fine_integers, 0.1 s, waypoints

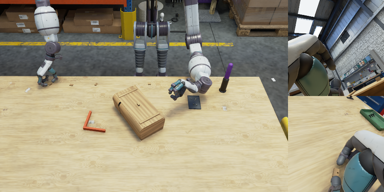R 391 -704 4, 15 15 -98, 62 -78 -3, 17, tips 24 32 134, 25 84 136, 9 55 93. L 658 88 170, 53 -77 -34, -19 28 -94, 13, tips 24 -35 133, 26 -81 135, 8 -55 93. Base. Camera 1673 -76 1260, -68 1 -73, 1 100 1
39131,-70421,442,-28690,-9934,-2864,1674,2363,3239,13363,2549,8441,13557,883,5465,9283,65774,8764,16981,-6871,22243,-15540,1274,2417,-3479,13337,2577,-8121,13529,829,-5465,9328,0,0,0

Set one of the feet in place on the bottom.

39236,-70328,-359,-28653,-10066,-2866,1695,2373,3091,13392,2523,8381,13524,885,5468,9293,65745,8775,17060,-6745,22352,-15581,1173,2415,-3477,13342,2531,-8113,13520,824,-5386,9302,44,-3,0
